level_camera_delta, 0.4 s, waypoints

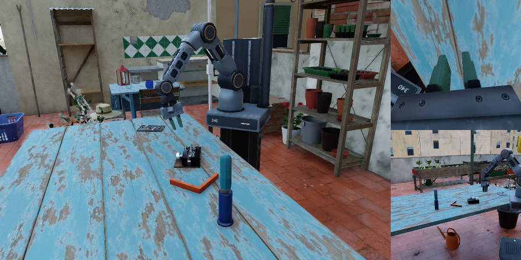R -97 404 1249, 28 96 -8, -92 25 -30, 22. Base. Camera 1277, -1 32 95, 100 3 0

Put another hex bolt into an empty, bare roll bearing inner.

R467504551468541488496 B500500500
